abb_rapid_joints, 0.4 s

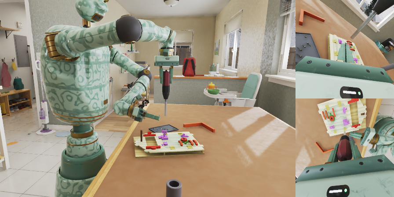R joints 106 18 -93 91 134 -110 2, 484 -50 303, 1 -1 -100, -96 -26 -1, 34. L joints 70 0 -128 99 28 -128 10, 441 -33 107, 97 -13 -19, -5 -93 36, 2. Torso joints 338. Base. Camera 536 -992 410, -15 97 -20, 99 15 0
T_ROB_R: MoveAbsJ [106.4,18.5,-92.9,90.7,133.9,-110.1,2.3], vmax, fine, tool0;
T_ROB_R: g_MoveTo 34.2;
T_ROB_L: MoveAbsJ [70.0,0.2,-128.3,98.9,28.2,-128.1,10.2], vmax, fine, tool0;
T_ROB_L: g_MoveTo 1.8;
Set_torso [337.8];
Set_base [0.0,0.0,0.0];

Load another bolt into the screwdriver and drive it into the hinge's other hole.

T_ROB_R: MoveAbsJ [106.5,18.5,-92.9,90.7,134.0,-110.1,2.3], vmax, fine, tool0;
T_ROB_R: g_MoveTo 24.4;
T_ROB_L: MoveAbsJ [69.9,-2.1,-131.6,93.1,22.9,-126.9,-8.9], vmax, fine, tool0;
T_ROB_L: g_MoveTo 0.0;
